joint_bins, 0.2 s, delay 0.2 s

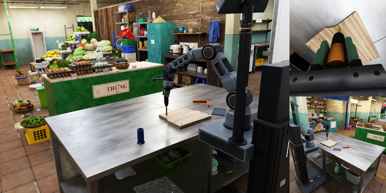R joints -12 29 90 12 55 121, 561 138 964, 8 18 -98, 91 -42 0, 33. Torso joints 455. Base. Camera -700 1111 1415, 81 -51 -28, -54 -84 -4

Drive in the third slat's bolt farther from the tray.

128 129 129 128 126 128 0 128 128 128 128
